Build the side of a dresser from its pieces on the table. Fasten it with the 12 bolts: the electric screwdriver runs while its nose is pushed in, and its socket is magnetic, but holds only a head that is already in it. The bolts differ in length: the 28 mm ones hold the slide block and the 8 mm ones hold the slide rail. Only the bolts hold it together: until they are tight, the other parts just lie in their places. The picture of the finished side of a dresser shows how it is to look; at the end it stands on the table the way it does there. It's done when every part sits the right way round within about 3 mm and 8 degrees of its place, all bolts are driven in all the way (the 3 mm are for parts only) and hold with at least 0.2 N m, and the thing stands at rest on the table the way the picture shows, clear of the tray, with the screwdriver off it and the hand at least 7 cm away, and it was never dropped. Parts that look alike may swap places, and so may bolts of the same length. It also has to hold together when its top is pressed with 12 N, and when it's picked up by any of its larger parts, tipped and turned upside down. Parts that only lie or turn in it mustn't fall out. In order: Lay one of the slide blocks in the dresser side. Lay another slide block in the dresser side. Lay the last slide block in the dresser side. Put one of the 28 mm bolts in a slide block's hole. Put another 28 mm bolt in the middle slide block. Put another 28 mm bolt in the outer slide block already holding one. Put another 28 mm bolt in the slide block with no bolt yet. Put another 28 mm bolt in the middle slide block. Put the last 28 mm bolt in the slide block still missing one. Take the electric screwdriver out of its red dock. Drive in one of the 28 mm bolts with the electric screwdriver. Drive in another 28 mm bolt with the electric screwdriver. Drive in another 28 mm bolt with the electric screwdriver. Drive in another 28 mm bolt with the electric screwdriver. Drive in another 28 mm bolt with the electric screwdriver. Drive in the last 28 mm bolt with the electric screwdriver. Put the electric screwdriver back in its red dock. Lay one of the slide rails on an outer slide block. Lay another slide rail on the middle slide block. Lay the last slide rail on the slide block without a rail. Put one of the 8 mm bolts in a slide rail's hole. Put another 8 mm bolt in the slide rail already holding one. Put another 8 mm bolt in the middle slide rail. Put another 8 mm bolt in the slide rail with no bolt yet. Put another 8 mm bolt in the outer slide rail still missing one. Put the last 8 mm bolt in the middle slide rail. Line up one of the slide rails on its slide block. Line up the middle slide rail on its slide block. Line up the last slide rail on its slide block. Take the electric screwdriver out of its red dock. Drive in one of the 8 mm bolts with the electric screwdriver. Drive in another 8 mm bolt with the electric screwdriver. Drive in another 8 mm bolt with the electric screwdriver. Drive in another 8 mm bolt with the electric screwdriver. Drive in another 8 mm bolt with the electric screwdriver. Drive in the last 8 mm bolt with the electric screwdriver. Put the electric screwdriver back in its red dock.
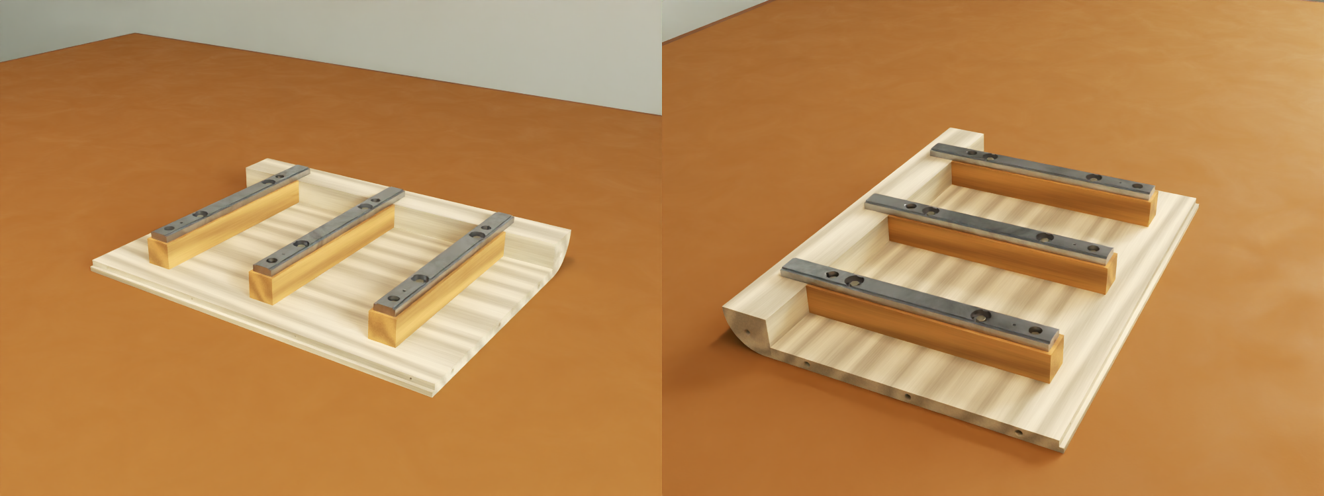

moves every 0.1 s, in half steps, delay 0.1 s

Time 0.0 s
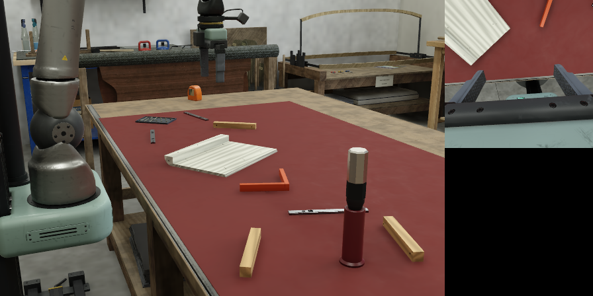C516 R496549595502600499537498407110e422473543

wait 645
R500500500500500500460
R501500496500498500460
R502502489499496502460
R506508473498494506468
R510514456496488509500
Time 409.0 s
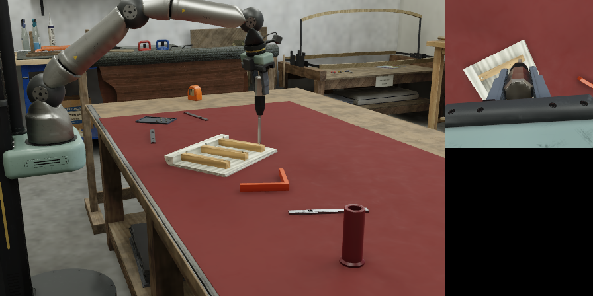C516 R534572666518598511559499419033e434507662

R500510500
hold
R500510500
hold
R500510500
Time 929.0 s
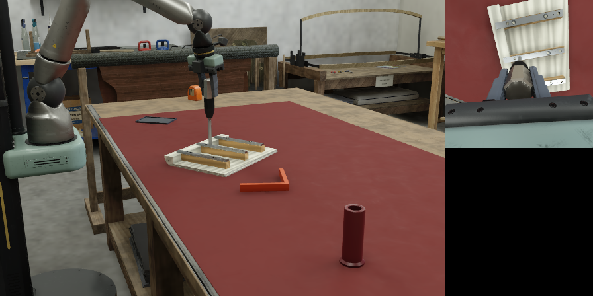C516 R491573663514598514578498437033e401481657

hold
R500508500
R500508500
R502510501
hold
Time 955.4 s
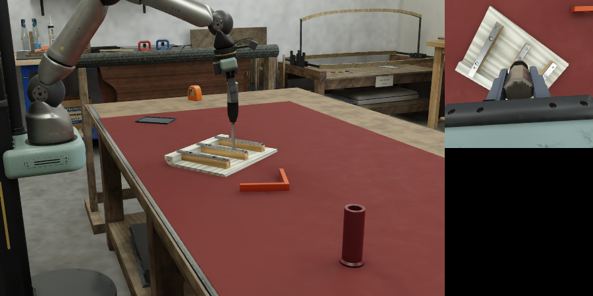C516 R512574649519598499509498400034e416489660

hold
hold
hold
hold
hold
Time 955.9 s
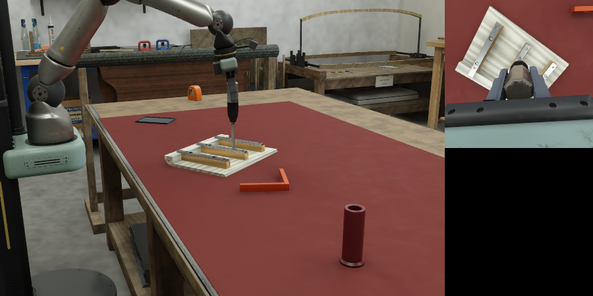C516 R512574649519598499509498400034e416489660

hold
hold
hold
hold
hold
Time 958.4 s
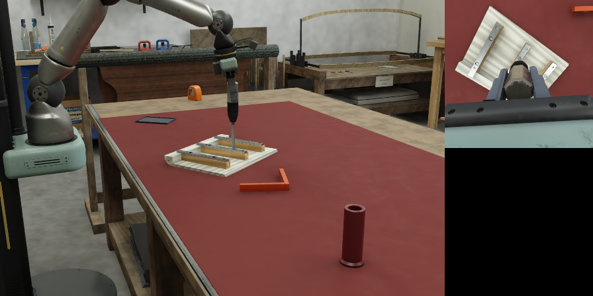C516 R512574649519598499509498400034e416489660

hold
hold
hold
hold
hold
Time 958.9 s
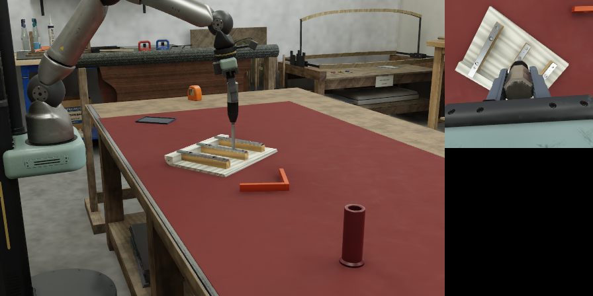C516 R512574649519598499509498400034e416489660

hold
hold
hold
hold
hold
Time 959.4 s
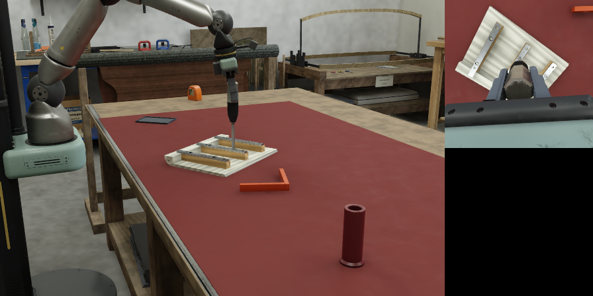C516 R512574649519598499509498400034e416489660

hold
hold
hold
hold
hold
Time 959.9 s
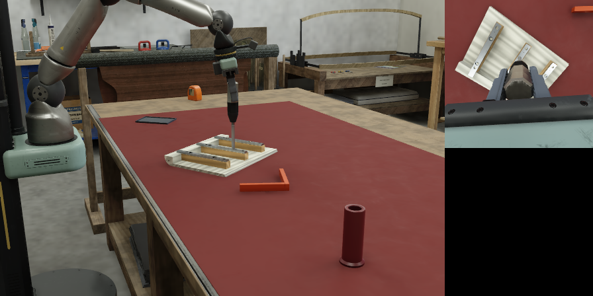C516 R512574649519598499509498400034e416489660

hold
hold
hold
hold
R502510501
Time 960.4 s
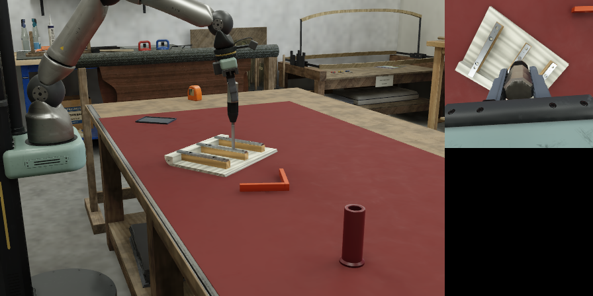C516 R512574649519598499509498400034e416489660

R502508501
R502504501
R500500500
R500496500
R503492499
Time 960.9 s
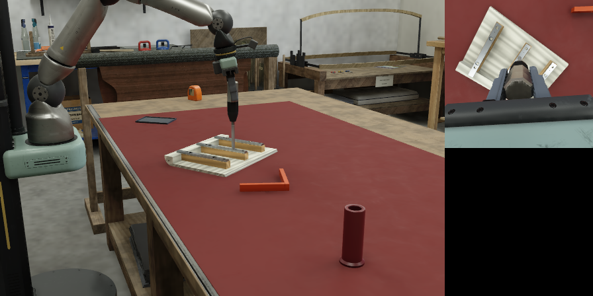C516 R512573649519598499509497400034e415489660

R503490499
R501484498
R500480500
R502482501
R508480510500504500500
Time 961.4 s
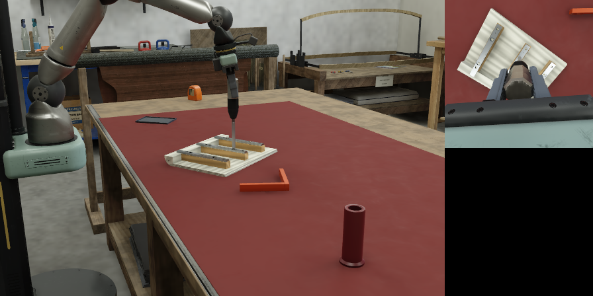C516 R512570649520598500509498400034e414488660

R514478522500508500500
R530480542500512500500
R545482559500516500500
R554492567500520500500
R552504566500522500500
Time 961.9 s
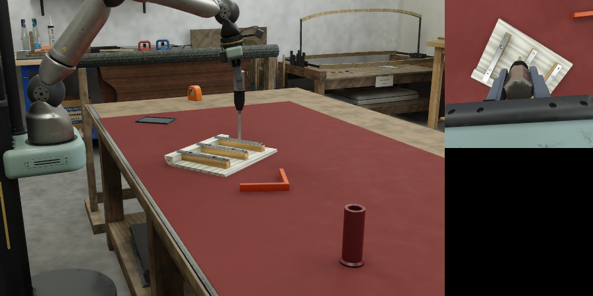C516 R521565659519598497498498400034e421494666

R541514551500518500500
R527518535500512500500
R515514517
R506510506
hold
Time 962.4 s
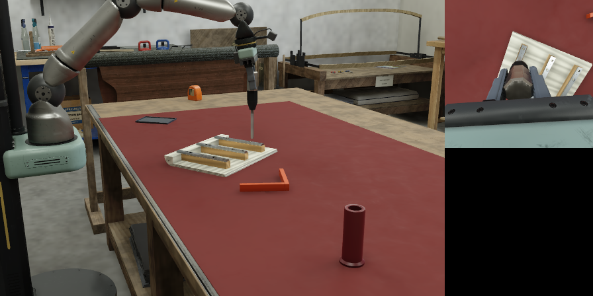C516 R529569669518598495486497401034e428500671

hold
hold
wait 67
R497498501
R494500501
R491502499
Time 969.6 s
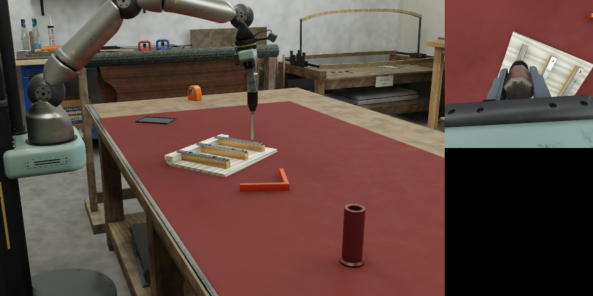C516 R529569669519598495486498401034e427499671

R491504499
R493502500
R494502501
R497502501
R497502501500502500500
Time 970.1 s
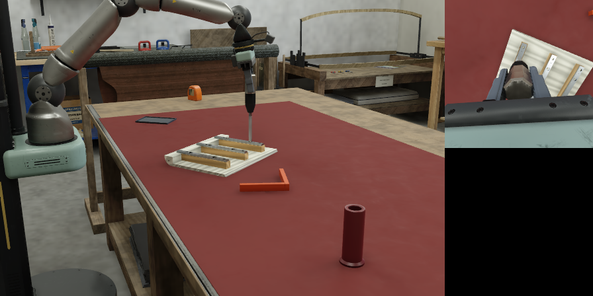C516 R527571669519598495486497401034e426498671

R499502502500508500500
R500500500500516500500
R498498499500526500500
R498498499500532500500
R498498499500534500500
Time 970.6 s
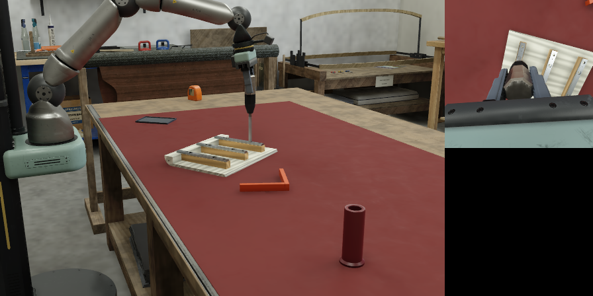C516 R527571669517598492468498405033e426499673

R501500498500534500500
R498498499500534500500
R498498499500534500500
R498500499500534500500
R499500497500536500500
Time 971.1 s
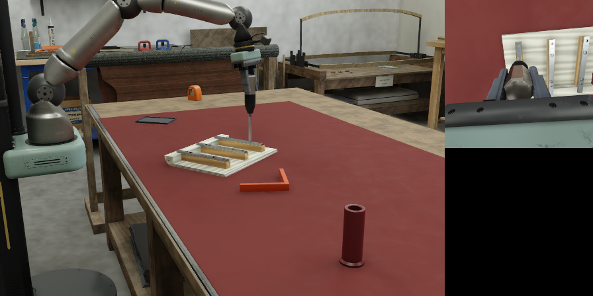C516 R527571668514598487439498421033e427501677

R500500500500536500500
R500500500500534500500
R498500499500534500500
R498498499500534500500
R498498499500534500500
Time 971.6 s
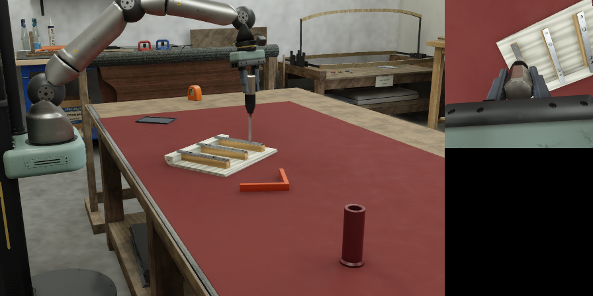C516 R527571666509598483416498445033e429504680

R500498500500534500500
R500498500500530500500
R499498502500524500500
R499498502500514500500
R501498503
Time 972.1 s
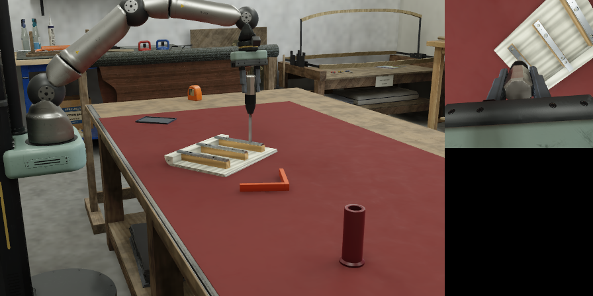C516 R527571666504598481406497467034e432506681

hold
hold
hold
hold
hold
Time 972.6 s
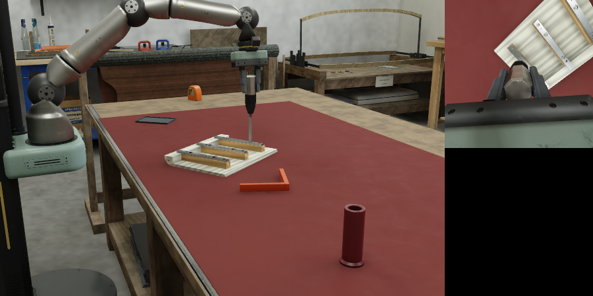C516 R527572666504598481406497467034e432507681

hold
hold
hold
hold
hold
